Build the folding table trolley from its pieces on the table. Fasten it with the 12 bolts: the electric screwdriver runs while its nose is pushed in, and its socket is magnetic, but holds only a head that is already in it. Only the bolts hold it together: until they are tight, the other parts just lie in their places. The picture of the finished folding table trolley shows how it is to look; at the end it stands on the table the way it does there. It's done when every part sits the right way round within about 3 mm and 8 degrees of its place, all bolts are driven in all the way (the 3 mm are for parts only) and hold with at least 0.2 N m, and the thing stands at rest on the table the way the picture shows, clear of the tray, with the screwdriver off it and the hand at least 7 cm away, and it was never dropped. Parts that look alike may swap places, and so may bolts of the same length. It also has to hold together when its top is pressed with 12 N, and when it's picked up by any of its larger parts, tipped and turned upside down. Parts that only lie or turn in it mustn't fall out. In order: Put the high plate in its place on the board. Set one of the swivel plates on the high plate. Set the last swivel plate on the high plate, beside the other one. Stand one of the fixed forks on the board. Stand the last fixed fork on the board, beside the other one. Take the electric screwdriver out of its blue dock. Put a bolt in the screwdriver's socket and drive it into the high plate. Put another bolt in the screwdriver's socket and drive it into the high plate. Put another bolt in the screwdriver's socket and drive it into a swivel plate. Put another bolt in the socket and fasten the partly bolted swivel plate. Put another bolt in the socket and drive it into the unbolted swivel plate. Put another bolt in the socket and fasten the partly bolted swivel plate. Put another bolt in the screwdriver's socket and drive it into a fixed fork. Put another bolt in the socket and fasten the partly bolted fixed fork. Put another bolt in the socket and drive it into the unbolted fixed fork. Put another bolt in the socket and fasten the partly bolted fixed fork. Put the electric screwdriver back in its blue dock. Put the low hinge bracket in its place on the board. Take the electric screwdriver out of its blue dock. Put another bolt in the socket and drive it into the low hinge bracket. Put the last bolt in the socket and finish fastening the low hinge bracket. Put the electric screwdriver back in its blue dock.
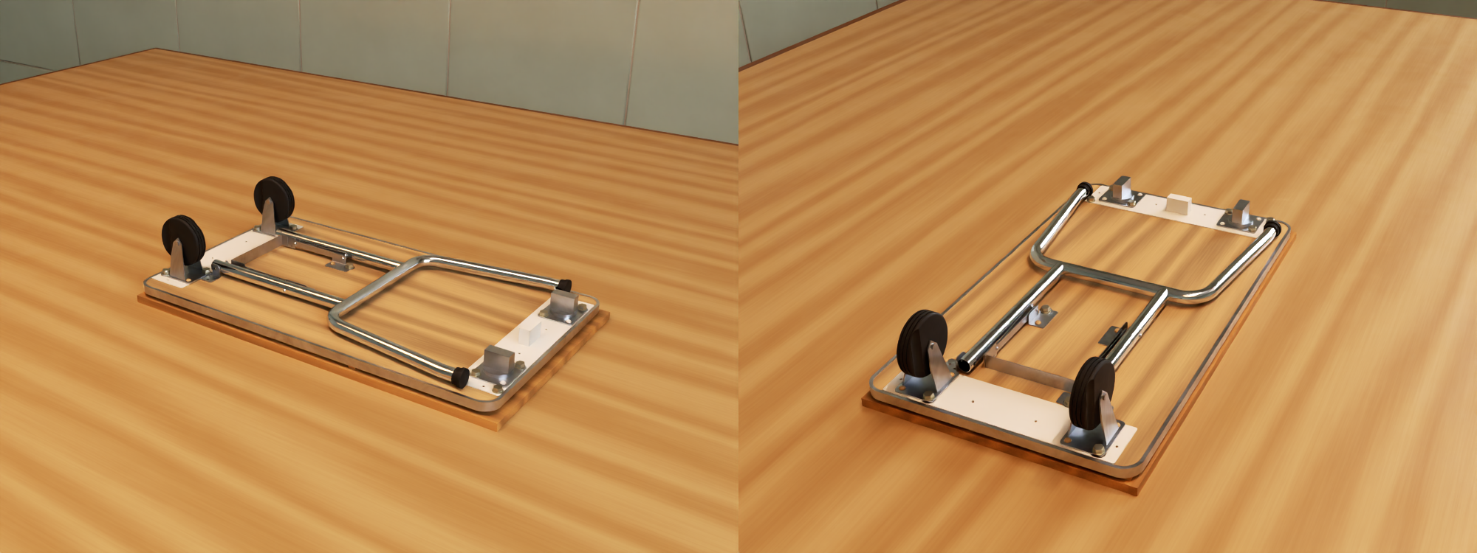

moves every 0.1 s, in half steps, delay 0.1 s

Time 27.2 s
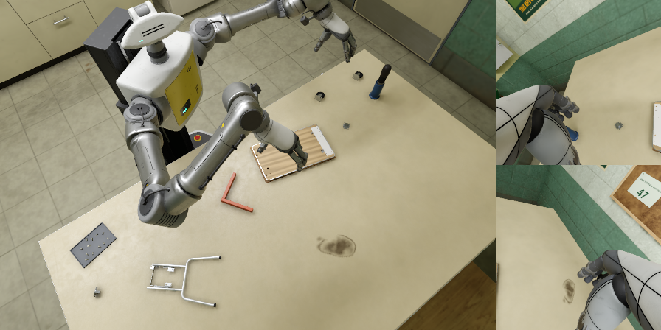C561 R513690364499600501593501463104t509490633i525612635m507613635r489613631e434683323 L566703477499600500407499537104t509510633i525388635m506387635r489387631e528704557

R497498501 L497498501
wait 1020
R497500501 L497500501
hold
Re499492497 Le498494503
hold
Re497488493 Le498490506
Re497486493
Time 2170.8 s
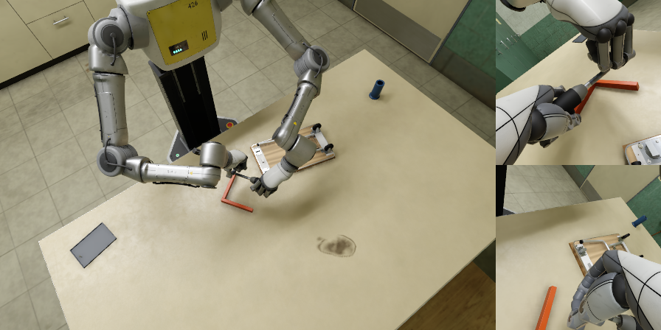C561 R473759385494596474561524575000t519544623i520556624m507547574r489545566e378717379 L505765372499600506583498556000t525419621i525414605m505440591r488451584e546704467

R506496506469508516500t501503499 L500488514531490482500
R506498506469508518500t501503499 L500488514532492480500m500502497
R506498506469510518500t501503499 L500488512532492480500
R506498506468510517500t501503499 L500488512531490482500
R505498508474508514500t501503499 L498490511524494485500
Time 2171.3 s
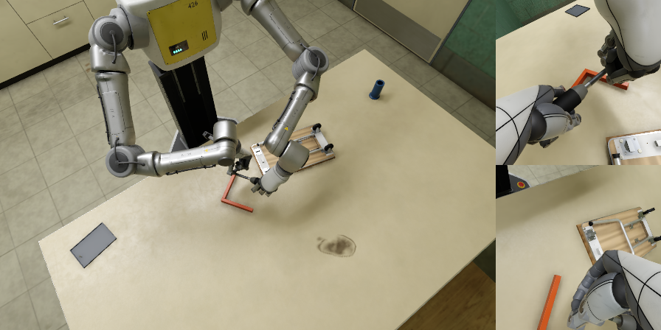C561 R473760385476583449561554558000t519544623i520556624m507547574r489545566e388712375 L507763376512593535574468559000t525419621i525414605m505441591r488451583e542696456

R500496507487504506500t501503499 L497492508514498490500
R496498507t501503499
R493500507t501503499
R491500506t501503499
R492500505t501503499
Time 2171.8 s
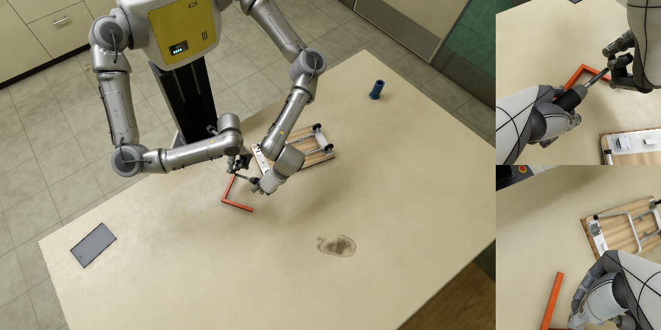C561 R472760386471577443560561551000t519544623i520556624m507547574r489545566e393712375 L507762377517588544571458557000t525419621i525414605m505441591r488452583e539693452

R494502506t501503499
R493502507t501503499
R491500506t501503499
Rt501503499
Rt501503499
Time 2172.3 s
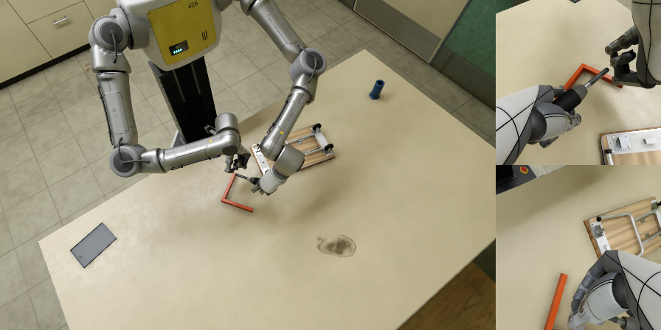C561 R470760387471577443560561552000t519544623i520556624m507547574r489545566e391712375 L507762377517588544571458557000t525419621i525414605m505441591r488452583e539693452

Rt501503499 L501496503499500502500
Rt501503499
Rt501503499 L499496502
Rt501503499
Rt501503499
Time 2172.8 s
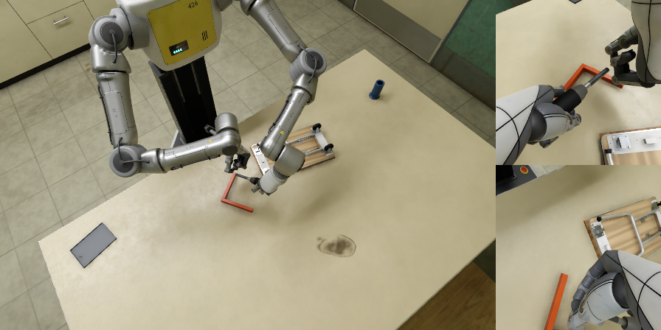C561 R470760387471577443560561552000t519544623i520556624m507547574r489545566e391712375 L507762377517588544571458557000t525419621i525414605m505441591r488452583e539693452

Rt501503499
Rt501503499
Rt501503499
Rt501503499
Rt501503499
Rt501503499
Rt501503499
Rt501503499
Rt501503499
Rt501503499
Rt501503499
Rt501503499
Rt501503499
Rt501503499
Rt501503499
Rt501503499
Rt501503499
Rt501503499
Rt501503499
Rt501503499
Rt501503499
Rt501503499
Rt501503499
R502500501499498502500t501503499
R504502498t501503499
R505502496499496502500t501503499
R505500496t501503499
R505498496500498500500t501503499
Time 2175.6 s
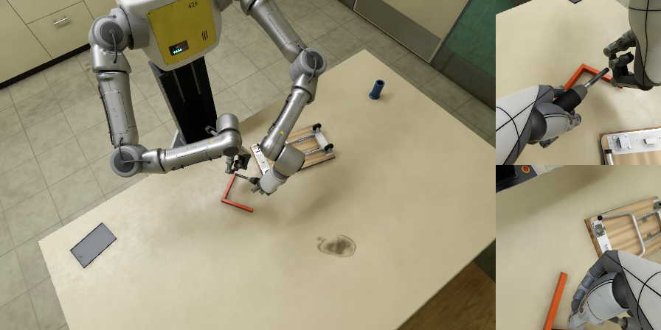C561 R471761386471576442559562552000t519544623i520556624m507547574r489545566e392712375 L507762377517588544571458557000t525419621i525414605m505441591r488452583e539693452

R507496497t501503499
Rt501503499
R503496502t501503499
R502496501t501503499
R502494501t501503499
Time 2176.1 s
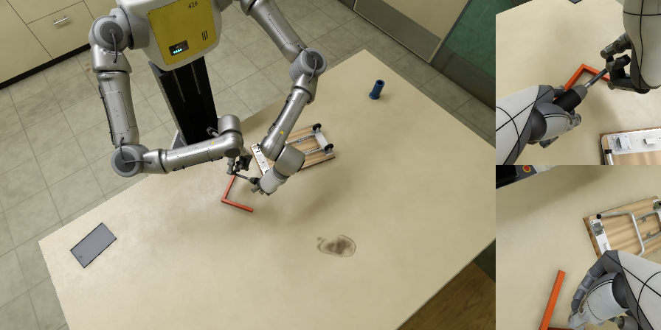C561 R472761385471576442558562553000t519544623i520556624m507547574r489545566e393711375 L507762377517588544571458557000t525419621i525414605m505441591r488452583e539693452

Rt501503499
Rt501503499
Rt501503499
R502498501t501503499
R500496500510496495500t501503499 L498502499488504507500e508502510
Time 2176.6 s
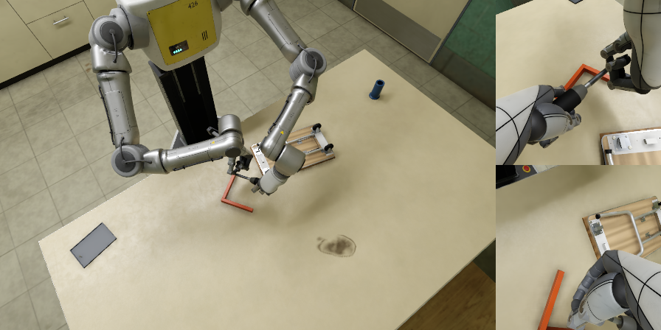C561 R473760385471576442558562553000t519544623i520556624m507547574r489545566e393711375 L507762377516588544571459557000t525419621i525414605m505441591r488452583e539693452

R500496500523492486500t501503498 L498506496475508513500
R498496496530490483500t501503498 L496506495469510516500
R496498495530490483500i500498499 L499506494468510517500
R496498495531490482500t500503499i500497499 L497506493468510517500
R496498495532490483500 L496506491468510517500
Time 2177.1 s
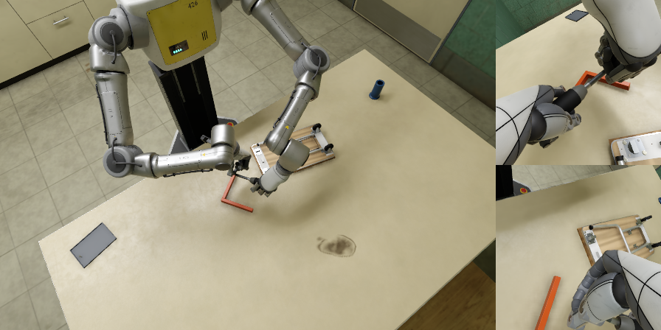C561 R473760385484589457560543568000t519545622i520555623m507547574r489545566e385713375 L506764374509597524578478558000t525419621i525414605m505441591r488452583e544697459

R496500495532490483500 L496506491468510517500
R496498495530490483500i500498499 L497506493469510518500
R498498496530492483500 L495504492468510520500
R498498496530492483500m499501501r500500501 L494502491468510517500m500501496
R496500500519494489500 L496500495478506512500r500501496
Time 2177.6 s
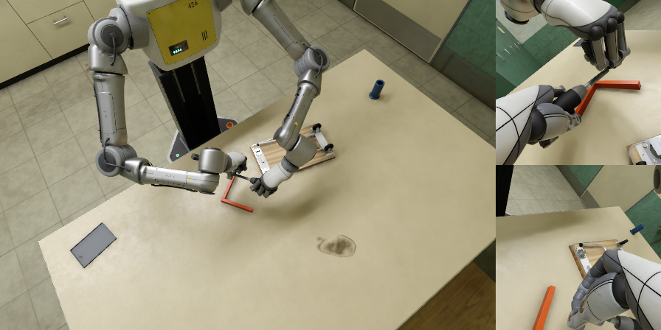C561 R473760384502599485557511581000t519545622i520555624m507547574r489545566e377717379 L505766370493600495585509553000t525419621i525414605m505441591r488452583e546706469

R495502504508498495500
R494502506
R493502507
R493502507
R493502507
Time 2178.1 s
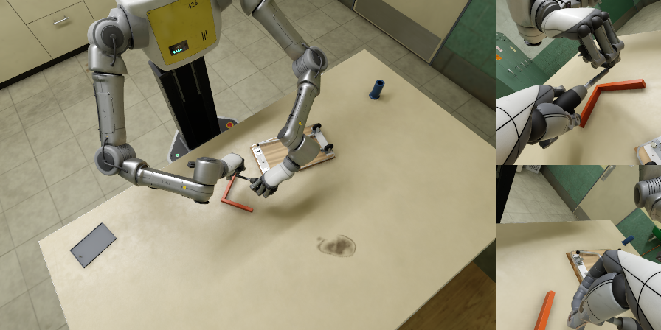C561 R472760385508600494555501583000t519545622i520555624m507547575r489545567e375719381 L504766369488598486585518549000t525419621i525414605m505441591r488453583e545709472

R492502505
R492500505
R495498504
R498498503
hold
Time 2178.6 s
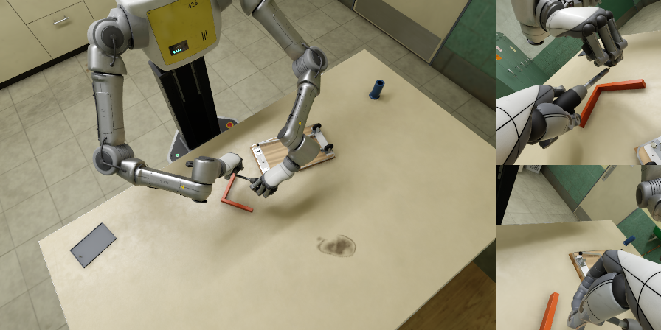C561 R470761385508600494555501583000t519545622i520555624m507547575r489545567e373720382 L504766369488598486585518549000t525419621i525414605m505441591r488453583e545709472

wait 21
Li499507498
hold
hold
hold
hold
hold
hold
hold
hold
hold
hold
hold
hold
hold
hold
hold
hold
hold
hold
hold
hold
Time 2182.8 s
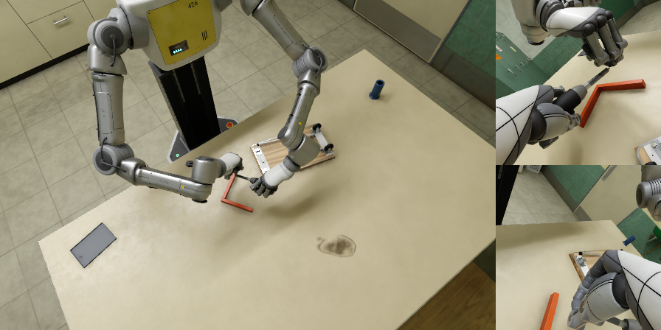C561 R470761385508600494555501583000t519545622i520555624m507547575r489545567e373720382 L504766369488598486585518549000t525419621i525414604m505441591r488453583e545709472

hold
hold
hold
hold
hold
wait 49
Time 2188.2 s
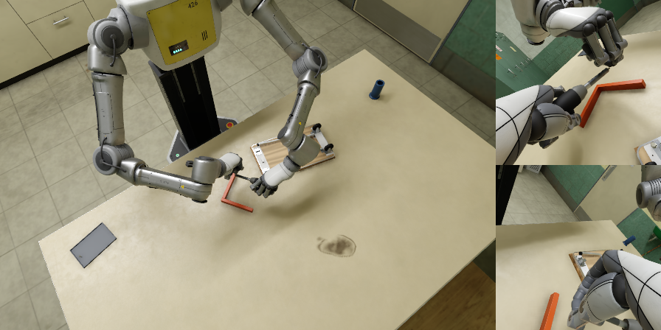C561 R470761385508600494555501583000t519545622i520555624m507547575r489545567e373720382 L504766369488598486585518549000t525419621i525414604m505441591r488453583e545709472

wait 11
R494492506 L506494499
R481478511t500500499i500501499m500500502r500499501 L521488492
R462468511500492500500t499496500i499505500m500499504r500499504 L540476490494504494500
R439468499499474502500t499495500i499506500m500499504r500499504 L556460502482512484500
R423472487498456503500i499505501m500500502 L565448518470520476500
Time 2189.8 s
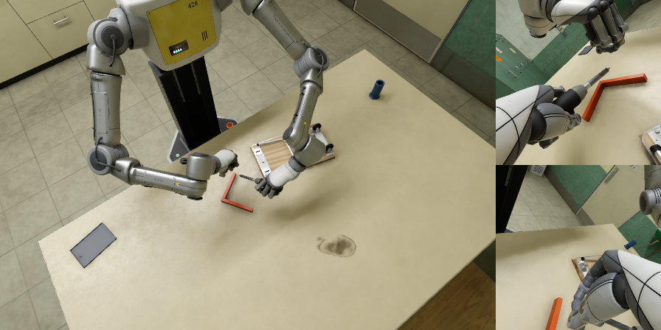C561 R464756387508599494551501586000t518543622i519558623m507547578r489544569e369718381 L510763367491598483587516546000t525419621i525414604m505441591r488453583e546707471

R414478476497448505500m500501502 L565442536463526472500
R412482467497446508500t500499500 L560442550461526468500e555476573
R413484461497446508500 L559442559461526468500
R414488459498448506500 L556444564459528467500
R413490458498448506500e474442474 L554450568459530467500
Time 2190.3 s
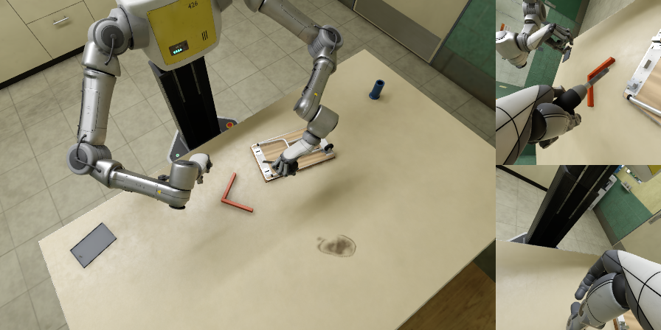C561 R441751378507600494506505600000t518540622i519562624m507547580r489543571e360708375 L528748377510585449598501521000t525419621i525414604m505441591r488453583e560700489

R410494455496450507500e469420466 L550456570459530467500
R411496453496450507500e471416467 L548460573458530466500
R411498453498450506500e476424475 L545468574458530466500
R413496454498450506500e478424479 L542478567458528469500
R415496455497452505500 L537494557462526471500
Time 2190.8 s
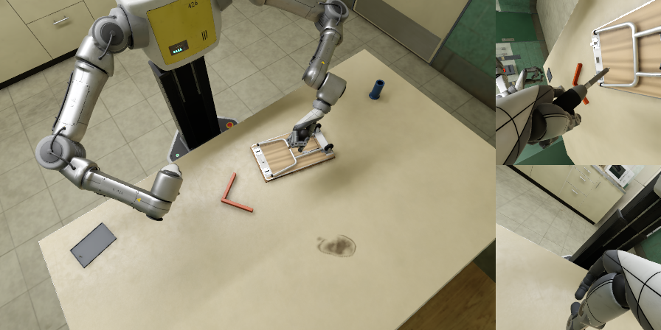C561 R417750366506600495459507591000t518540622i519562624m507547580r489543571e350688368 L542736395514553416596472498000t525419621i525414604m505441591r488453583e568694518

R414498452496452507500e477442492 L530512545467522474500
R413498451496450507500e479438492 L520524532475516479500
R414500450497450505500 L511534516488508490500
R414502450497452505500 L503536507
R414504452497452505500 L499530502
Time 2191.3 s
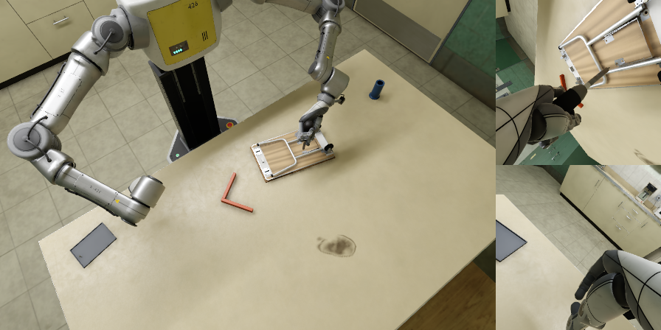C561 R394750352505600495423507563000t518540622i519562624m507547580r489543571e342672367 L548741403508530405589454493000t525419621i525414604m505441591r488453583e567695533

R413504454497450505500 L499520502503500499500
R414504452496450507500 L499508502
R414504450494450506500
R415504451495450504500
R417506452497450505500
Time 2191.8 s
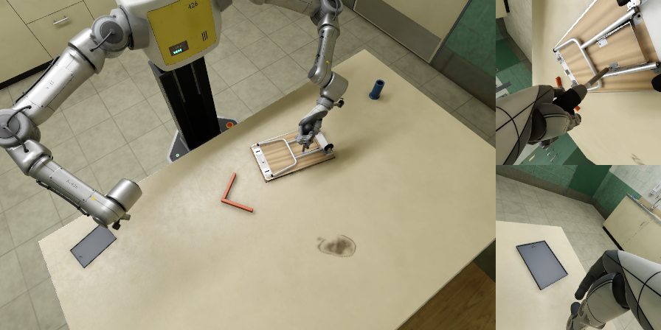C561 R368752337504600494402505517000t518540622i519562624m507547580r489543571e329661372 L548745403508531405589454492000t525419621i525414604m505441591r488453583e566698533

R415506451494450506500
R414508450494448506500
R415510451495446504500
R418510450495446504500
R420514454495448504500
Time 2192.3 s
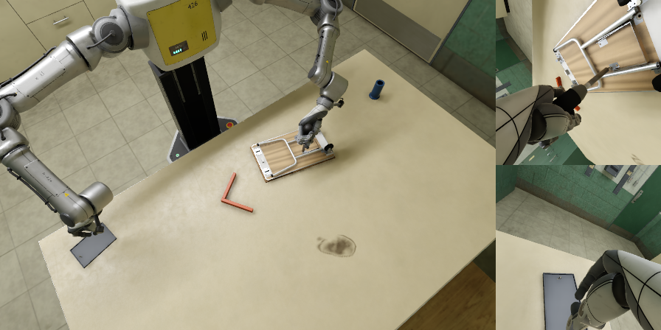C561 R348755324503600493404501474000t518540622i519562624m507547580r489543571e321654378 L548745403508531405589454492000t525419621i525414604m505441591r488453583e566698533

R427520458494450506500
R435524461495452504500
R447526468495456504500
R461528480496466502500
R477532488497478501500
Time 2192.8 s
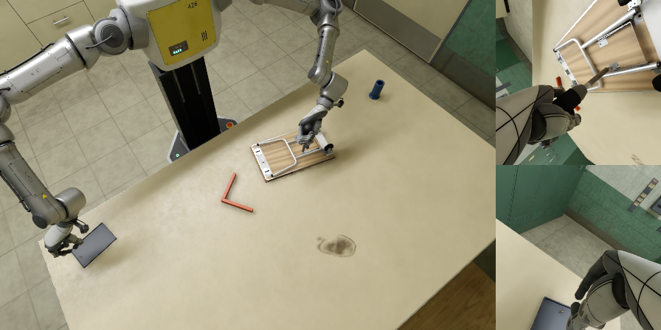C561 R331762313502600492424497435000t518540622i519562624m507547580r489543571e315651384 L548745403508531405589454492000t525419621i525414604m505441591r488453583e566698533

R489530495497490501500
R496522500
R499510502
R501502503
hold
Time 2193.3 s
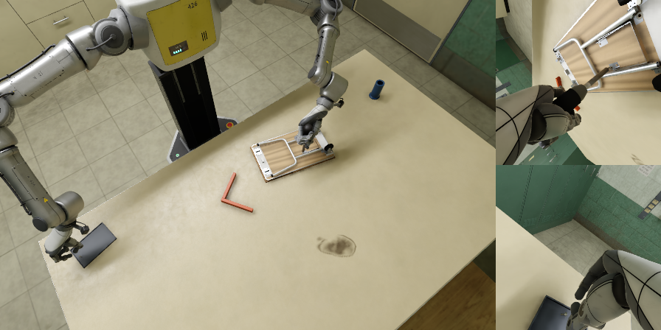C561 R329768311503600491428496430000t518540622i519562624m507547580r489543571e315655383 L548745403508531405589454492000t525419621i525414604m505441591r488453583e566698533

hold
hold
hold
hold
hold
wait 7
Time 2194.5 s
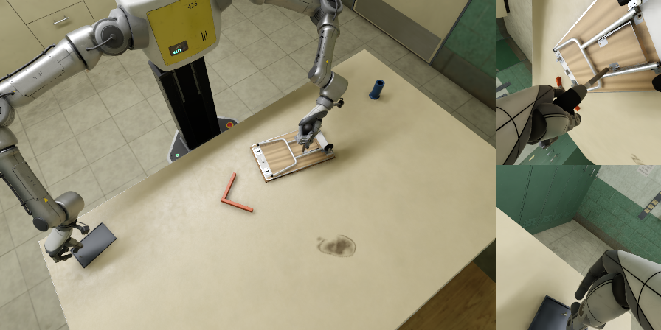C561 R329768311503600491428496430000t518540622i519562624m507547580r489543571e315655383 L548745403508531405589454492000t525419621i525414604m505441591r488453583e566698533

hold
hold
hold
hold
hold
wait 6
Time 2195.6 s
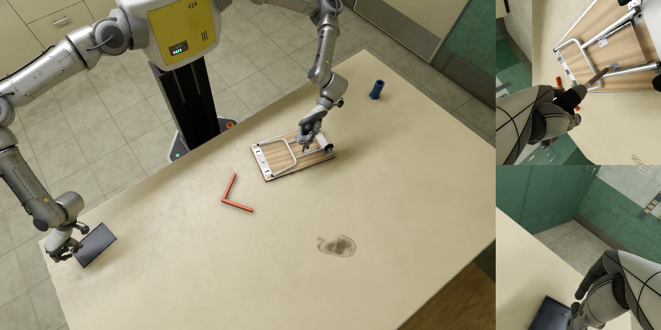C561 R329768311503600491428496430000t518540622i519562624m507547580r489543571e315655383 L548745403508531405589454492000t525419621i525414604m505441591r488453583e566698533

hold
hold
hold
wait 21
L502498501
L504500498
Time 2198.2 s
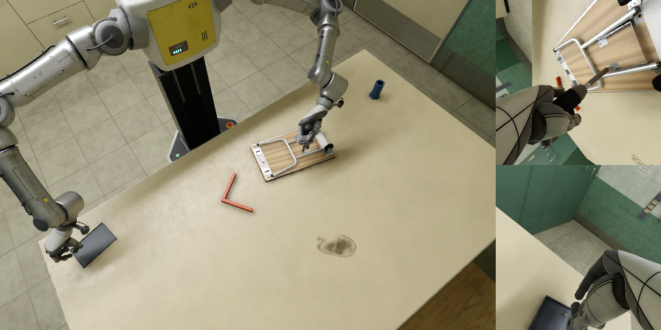C561 R329768311503600491428496430000t518540622i519562624m507547580r489543571e315655383 L548745403508531405589454492000t525419621i525414604m505441591r488453583e566698533

hold
L500500500
hold
L501500503
L501500503
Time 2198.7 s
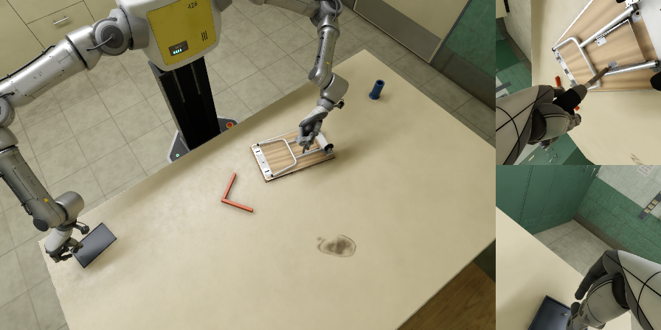C561 R329768311503600491428496430000t518540622i519562624m507547580r489543571e315655383 L548746402508531405589454492000t525419621i525414604m505441591r488453583e566699532

L501500503
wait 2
L501498503
hold
L502498501
L500498500
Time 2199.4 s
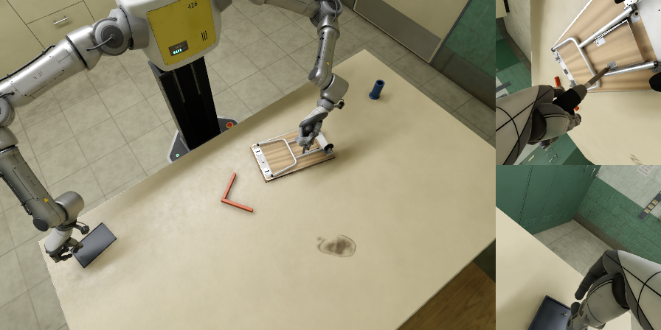C561 R329768311503600491428496430000t518540622i519562624m507547580r489543571e315655383 L548746402508531405589454492000t525419621i525414604m505441591r488453583e566699532

L499498502
L498498506
L501498506
L503498502
L500498500
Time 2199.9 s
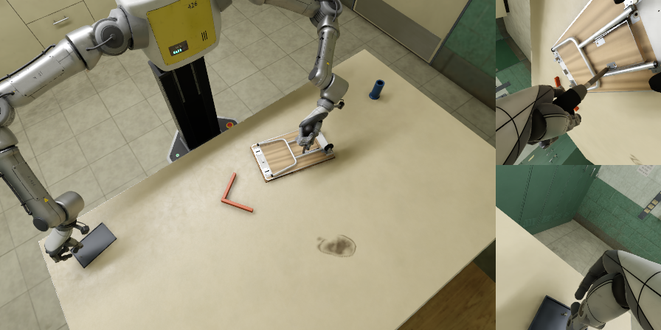C561 R329768311503600491428496430000t518540622i519562624m507547580r489543571e315655383 L548746402508531405589454492000t525419621i525414604m505441591r488453583e566699532

L497498501
L498498503
L501498506
hold
L500500504
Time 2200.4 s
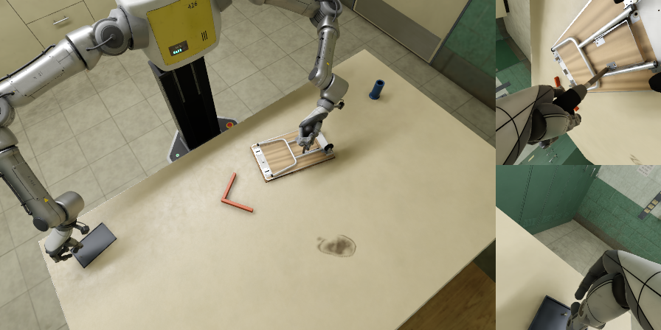C561 R329768311503600491428496430000t518540622i519562624m507547580r489543571e315655383 L548746402508531405589454492000t525419621i525414604m505441591r488453583e566699532

hold
L499498502
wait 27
L501500503
L501502503500500500500
L501504503498500499500
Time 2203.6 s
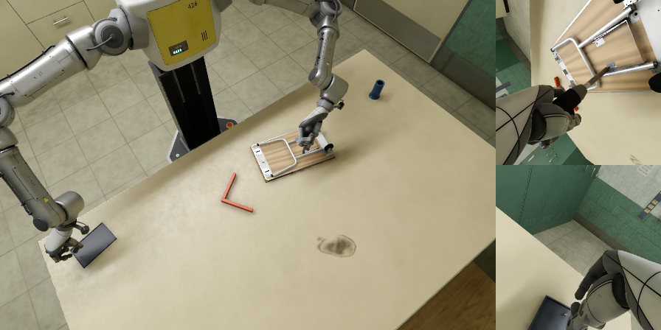C561 R329768311503600491428496430000t518540622i519562624m507547580r489543571e315655383 L548747402508531405589454492000t525419621i525414604m505441591r488453583e566699532

L500506504
L501508503498500499500r500500496
hold
L502506501497500501500m500501497
hold
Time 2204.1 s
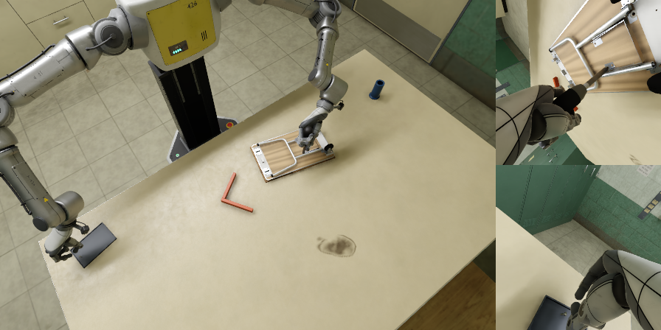C561 R329768312503600491428496430000t518540622i519562624m507547580r489543571e316655383 L548747402508530405588454493000t525419621i525414604m505441591r488453582e565700532

L501506503
hold
L500506504
hold
L499506502
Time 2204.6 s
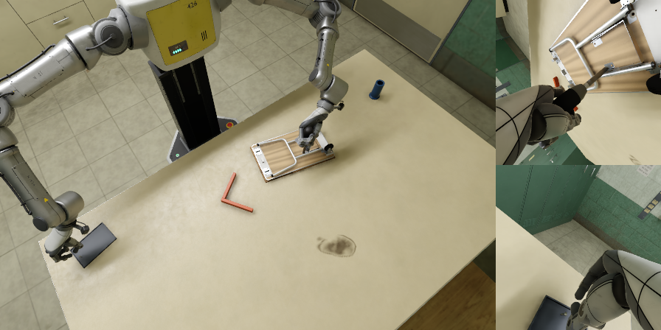C561 R329768311503600491428496430000t518540622i519562624m507547580r489543571e316655383 L548748402508530405589454493000t525419621i525414604m505441591r488453582e565700532

hold
hold
L501506503
L500506504
hold
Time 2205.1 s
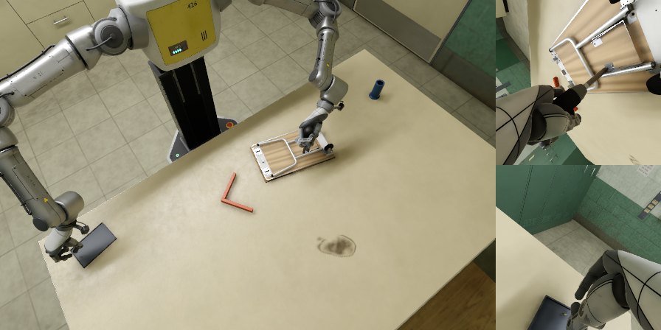C561 R329768311503600491428496430000t518540622i519562624m507547580r489543571e316655383 L549748402508530405589454493000t525419621i525414604m505441591r488453582e565700531

L499506502
hold
hold
L501508503
hold
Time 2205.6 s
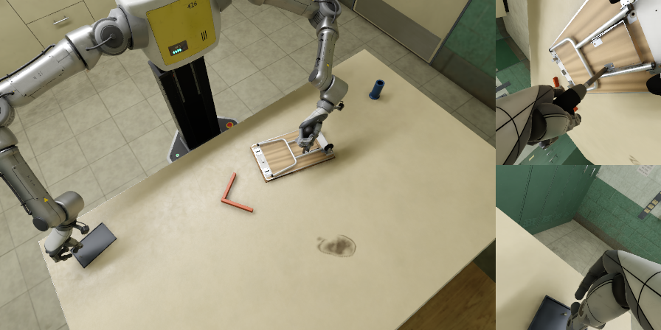C561 R329768311503600491428496430000t518540622i519562624m507547580r489543571e316655383 L548748402508531405589454493000t525419621i525414604m505441591r488453582e565700531

L499508502m500501497
hold
hold
L501510503r500500496
Lm500501497
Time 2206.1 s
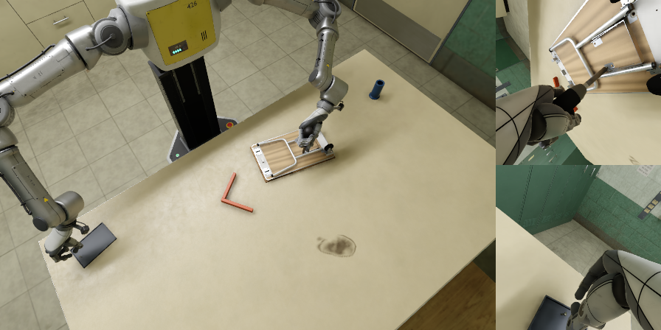C561 R329768312503600491428496430000t518540622i519562624m507547580r489543571e316655383 L548748401508531405589454492000t525419621i525415604m505442590r488453582e565700531

L500510504
Lm500501497
hold
hold
Lm500501497
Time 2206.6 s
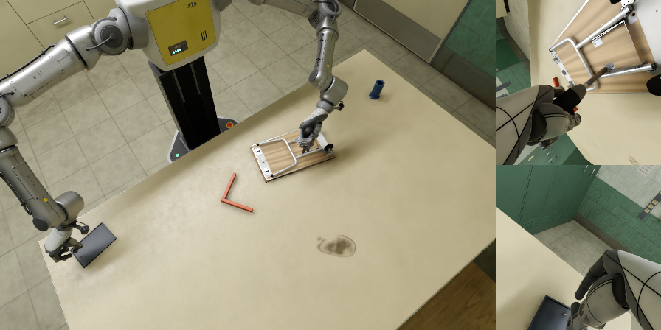C561 R329768312503600491428496430000t518540622i519562624m507547580r489543571e316655383 L548748402508531405589455492000t525419621i525415604m505442590r488454582e565700531

Lr500500496
L501506503
L500504504497500498500
L500502504
L499502502
